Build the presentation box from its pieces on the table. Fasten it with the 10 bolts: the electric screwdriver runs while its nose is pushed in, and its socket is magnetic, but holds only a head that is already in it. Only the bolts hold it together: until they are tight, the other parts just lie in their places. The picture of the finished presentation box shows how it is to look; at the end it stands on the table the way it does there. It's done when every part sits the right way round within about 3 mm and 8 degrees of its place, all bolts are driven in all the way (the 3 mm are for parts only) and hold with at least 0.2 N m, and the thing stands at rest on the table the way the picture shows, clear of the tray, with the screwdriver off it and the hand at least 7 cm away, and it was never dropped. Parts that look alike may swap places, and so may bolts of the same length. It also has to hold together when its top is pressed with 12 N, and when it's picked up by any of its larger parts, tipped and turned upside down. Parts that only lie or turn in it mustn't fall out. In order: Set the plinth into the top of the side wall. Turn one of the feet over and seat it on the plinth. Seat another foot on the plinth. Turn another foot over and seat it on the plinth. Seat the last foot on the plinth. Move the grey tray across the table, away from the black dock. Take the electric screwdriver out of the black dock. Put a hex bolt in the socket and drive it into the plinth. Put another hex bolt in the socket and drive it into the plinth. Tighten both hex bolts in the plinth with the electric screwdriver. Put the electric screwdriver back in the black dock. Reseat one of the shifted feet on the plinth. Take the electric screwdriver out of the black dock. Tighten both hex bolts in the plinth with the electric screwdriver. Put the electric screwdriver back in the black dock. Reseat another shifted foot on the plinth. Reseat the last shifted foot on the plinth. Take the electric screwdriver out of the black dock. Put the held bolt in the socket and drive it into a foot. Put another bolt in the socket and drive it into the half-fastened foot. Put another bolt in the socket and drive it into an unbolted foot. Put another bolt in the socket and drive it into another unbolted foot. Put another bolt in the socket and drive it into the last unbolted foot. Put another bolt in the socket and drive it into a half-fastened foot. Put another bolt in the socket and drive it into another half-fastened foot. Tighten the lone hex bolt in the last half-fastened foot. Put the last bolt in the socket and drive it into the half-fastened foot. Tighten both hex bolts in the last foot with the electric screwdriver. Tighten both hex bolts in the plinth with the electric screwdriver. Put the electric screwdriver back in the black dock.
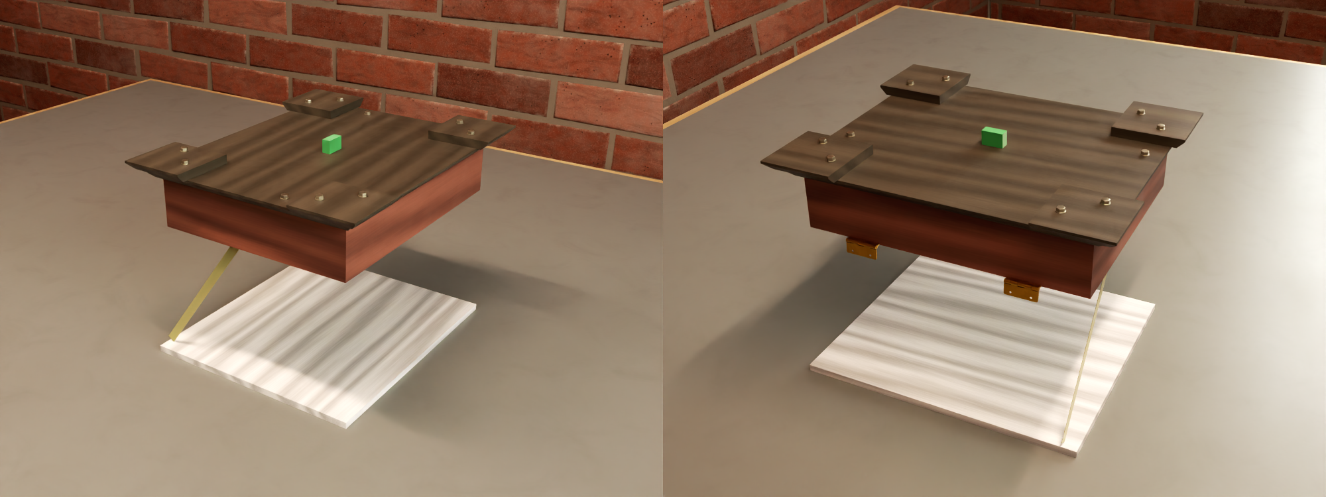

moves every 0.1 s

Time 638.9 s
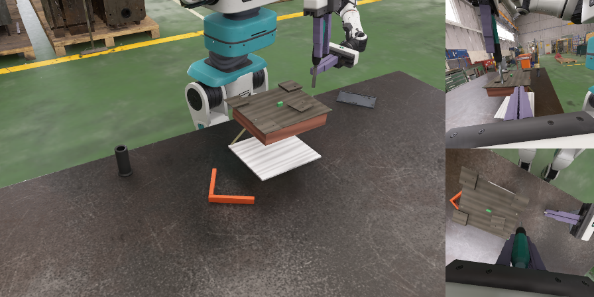C537 R576622532510599490569500572027e498560514 L578650559427514433433500574002e630627678

hold
hold
hold
hold
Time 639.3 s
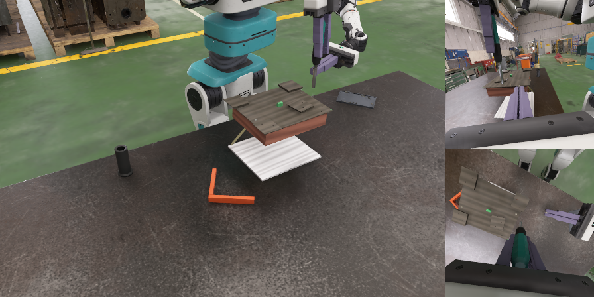C537 R576622532510599490569500572027e498560514 L578650559427514433433500574002e630627678

hold
hold
hold
hold
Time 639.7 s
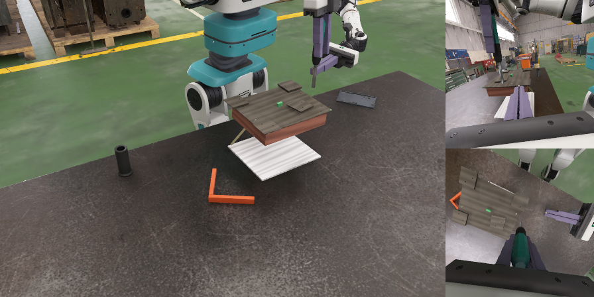C537 R576622532510599490569500572027e498560514 L578650559427514433433500574002e630627678

hold
hold
hold
hold
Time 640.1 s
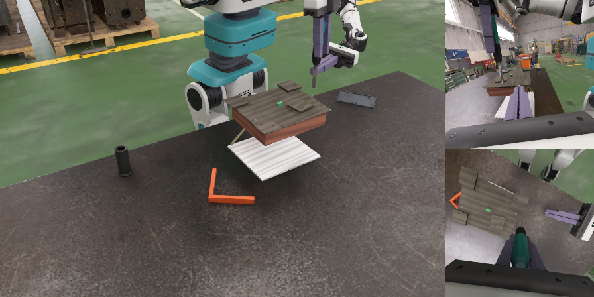C537 R576622532510599490569500572027e498560514 L578650559427514433433500574002e630627678

hold
R500498500 L500499500
R500494499 L500496500
R500490499 L500491499
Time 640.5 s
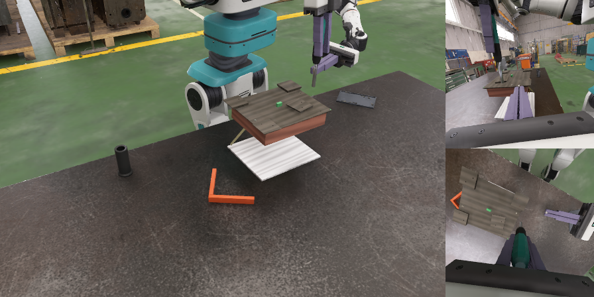C537 R576621531510599490569500572027e497559515 L578649559427514433433500574002e630626678

R497486497500502500500e496492503 L502486501502500498500
R491485493500505500500 L505485505504500495500
R481489487501509501500 L509490511508500491500
R473494482501513501500 L512495517511500488500
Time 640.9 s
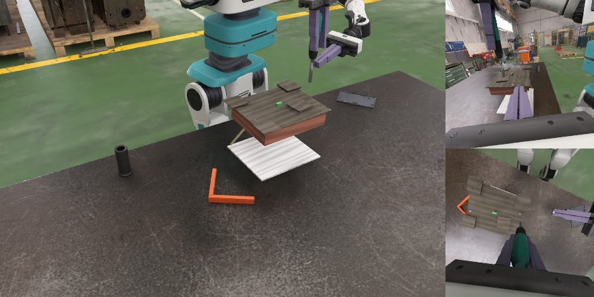C537 R570616527508599490576500565027e493557515 L581643562429527435432500574002e634618680

R465496476502517501500 L516500524515501484500
R459496472502519501500e462501493 L520503529517501481500e509458510
R458497470501519501500 L523504529518501480500
R459499470500519502500 L523504528519500481500
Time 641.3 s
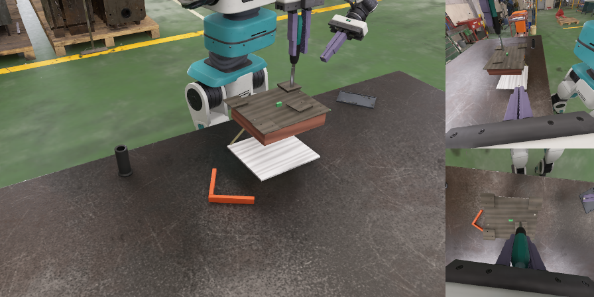C537 R552615514505599490591499541027e477558511 L590645575441561447433500574002e637601685

R459499470501520502500 L524504528519500481500
R458498471501520501500e464506500 L526503530519500480500
R458500471500519501500 L525502531519500480500
R460503472500519502500 L523502531519501480500
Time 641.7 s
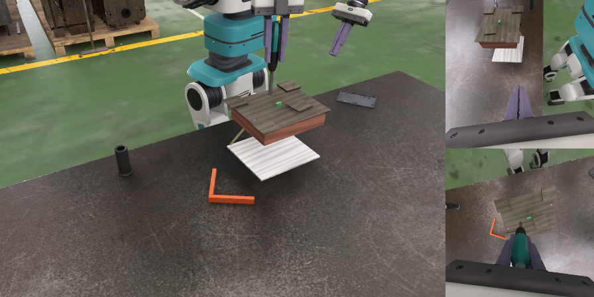C537 R534615501501600490599500512027e461562511 L601646588465588467432500574002e638592684

R462506473500519502500 L523501530519501480500
R463508474499518501500 L523499530519500480500
R464513476499517501500 L521498528517500482500
R466519478499517501500e476512505 L519497523515501485500
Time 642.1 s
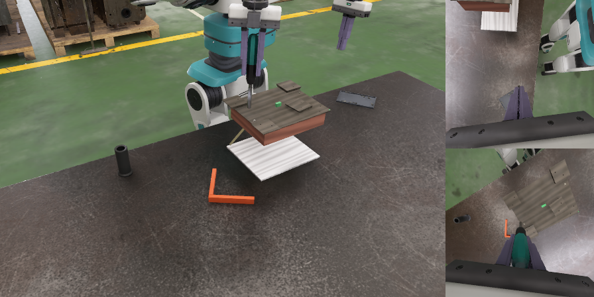C537 R518621490497599490599502484027e449568512 L611645600492599491432501573002e640587678

R468525477499516501500 L514499516511501490500
R469528476499515501500 L508500510507501494500
R467530477499515501500 L503500505e500495495
R467530477499515501500 L501500501501500499500
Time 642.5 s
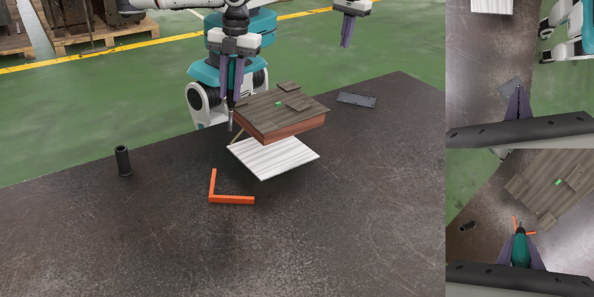C537 R503634479493599490592503461027e440574515 L615644604500600500433500574002e640584674

R466530477499516501500
R467529475498515500500
R467530476498515500500
R466531479498515501500
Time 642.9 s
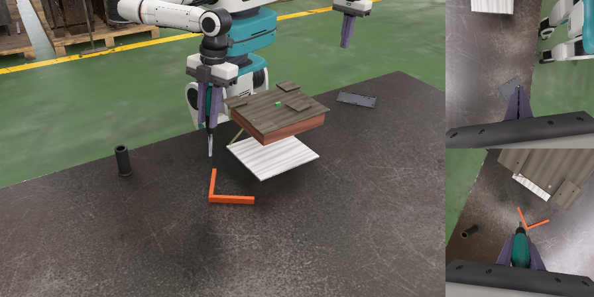C537 R488648469490599490580502440027e433581517 L615645604500600500433500574002e640584674

R467530479498515501500
R469528477498515501500
R471529477498514501500
R475529480498512500500
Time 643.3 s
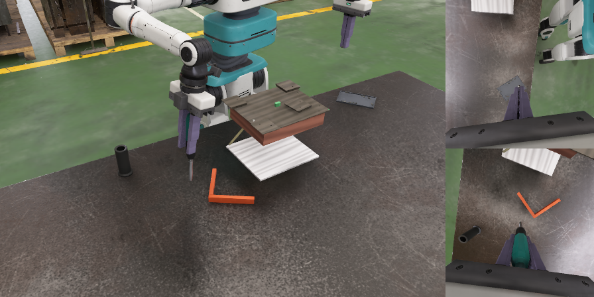C537 R474662459486599491565502424027e431584518 L615645604500600500433500574002e640584674

R482527486498509500500
R490524492498505500500
R497518496499502500500
R500511499
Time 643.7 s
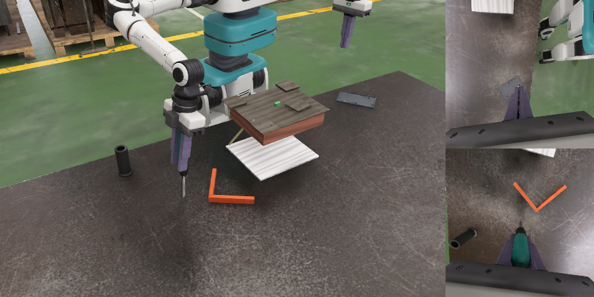C537 R470671455486598490559500419027e432586518 L615645604500600500433500574002e640584674

hold
R500500501
hold
hold
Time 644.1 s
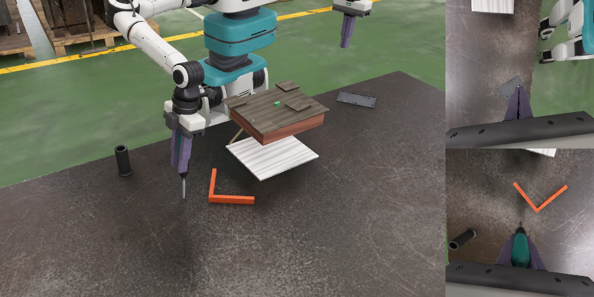C537 R470672456486598490559500419027e432586518 L615645604500600500433500574002e640584674

hold
hold
hold
hold
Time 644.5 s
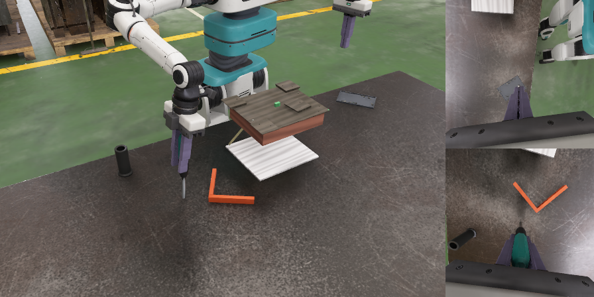C537 R470672456486598490559500420027e432586518 L615645604500600500433500574002e640584674

hold
hold
hold
hold
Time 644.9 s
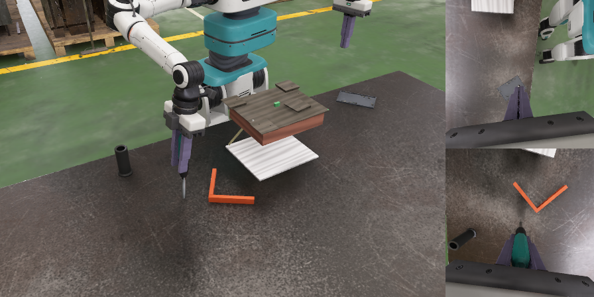C537 R470672456486598490559500420027e432586518 L615645604500600500433500574002e640584674

hold
hold
hold
R500500500
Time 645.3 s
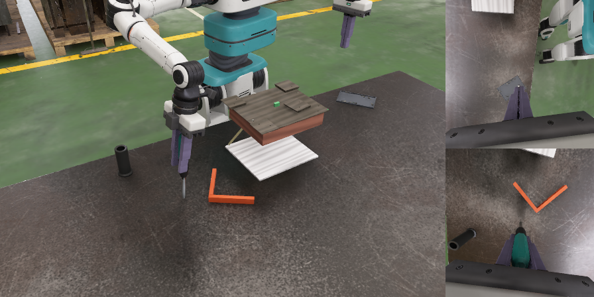C537 R470672456486598490559500420027e432586518 L615645604500600500433500574002e640584674

R500501501
R500502501
R500502500
R500502500
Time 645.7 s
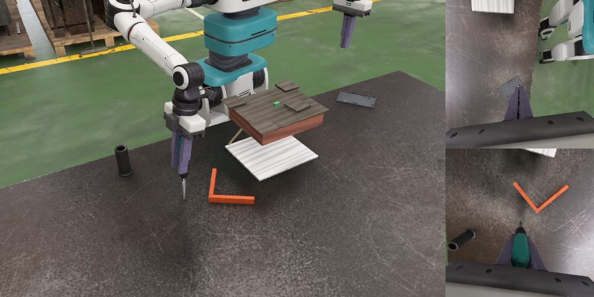C537 R470673456486598490559500420027e432587518 L615645604500600500433500574002e640584674

R500502500
hold
R500500500
hold
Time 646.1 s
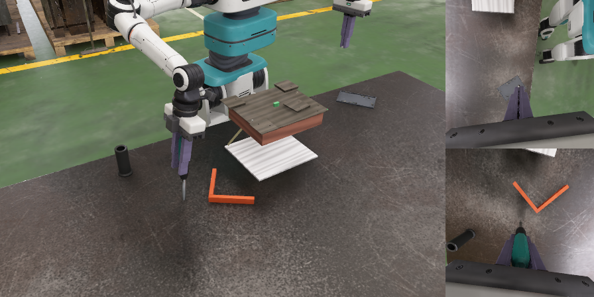C537 R470674456486598490559500420027e432587517 L615645604500600500433500574002e640584674

hold
hold
hold
hold
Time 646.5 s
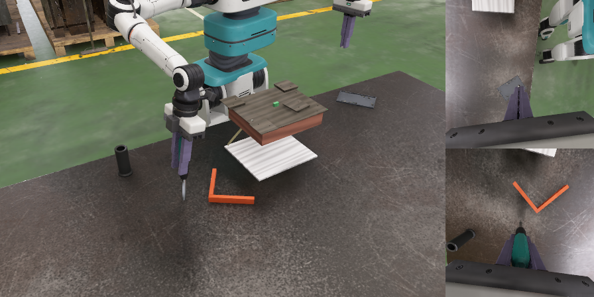C537 R470674456486598490559500420027e432587517 L615645604500600500433500574002e640584674

R500500500
R500501500
hold
hold
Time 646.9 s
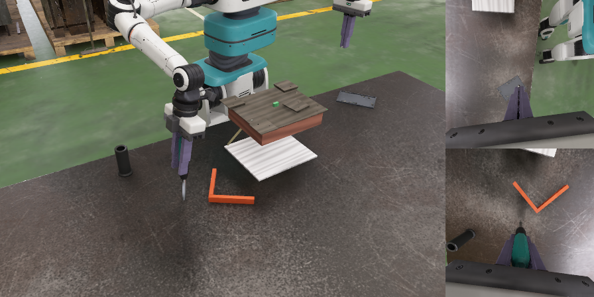C537 R470674456486598490559500420027e433587517 L615645604500600500433500574002e640584674

hold
hold
hold
hold
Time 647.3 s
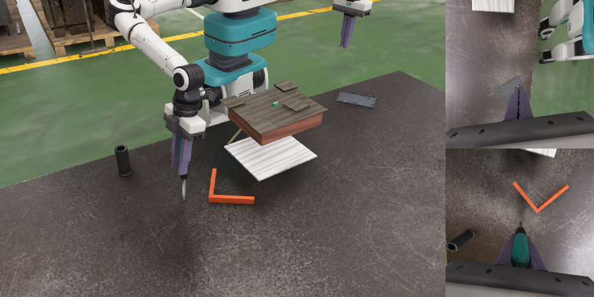C537 R470674456486598490559500420027e433587517 L615645604500600500433500574002e640584674

hold
hold
hold
hold
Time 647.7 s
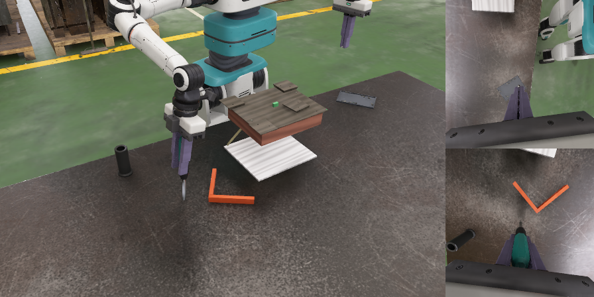C537 R470674456486598490559500420027e433587517 L615645604500600500433500574002e640584674

hold
hold
hold
hold
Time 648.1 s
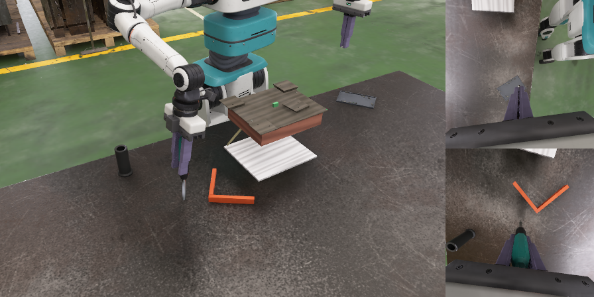C537 R470674456486598490559500420027e433587517 L615645604500600500433500574002e640584674

hold
hold
hold
hold
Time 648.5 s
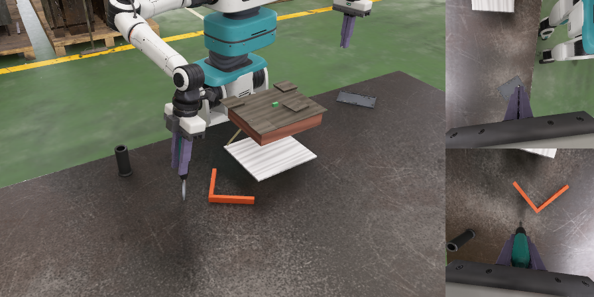C537 R470674456486598490559500420027e432587517 L615645604500600500433500574002e640584674

hold
hold
hold
hold
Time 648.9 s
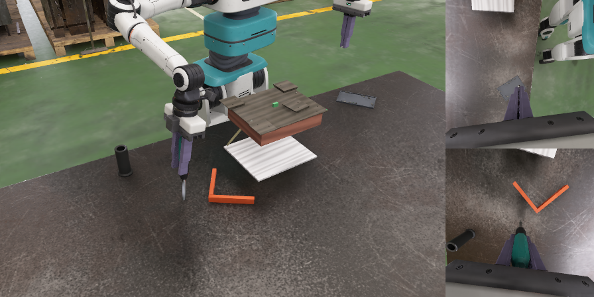C537 R470674456486598490559500420027e432587517 L615645604500600500433500574002e640584674

hold
hold
hold
hold
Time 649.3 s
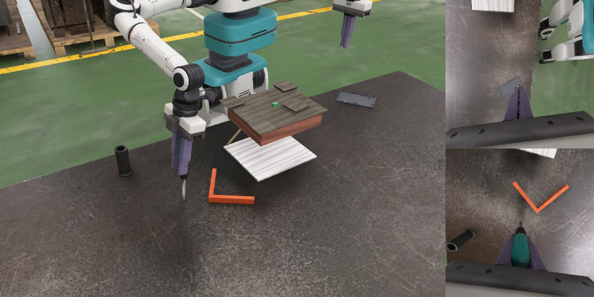C537 R470674456486598490559500420027e432587517 L615645604500600500433500574002e640584674

hold
hold
hold
hold
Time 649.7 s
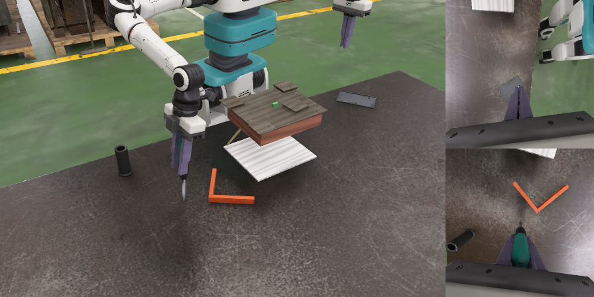C537 R470674456486598490559500420027e432587517 L615645604500600500433500574002e640584674

hold
hold
hold
hold
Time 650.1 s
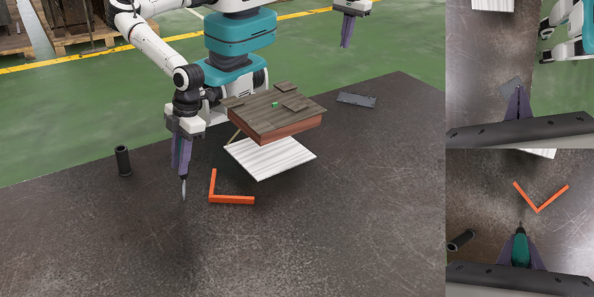C537 R470674456486598490559500420027e432587517 L615645604500600500433500574002e640584674

hold
hold
hold
hold
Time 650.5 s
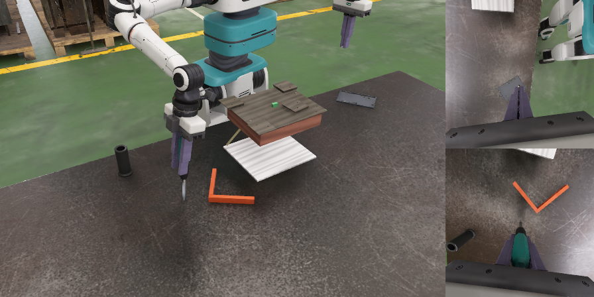C537 R470674456486598490559500420027e432587517 L615645604500600500433500574002e640584674

hold
hold
hold
hold
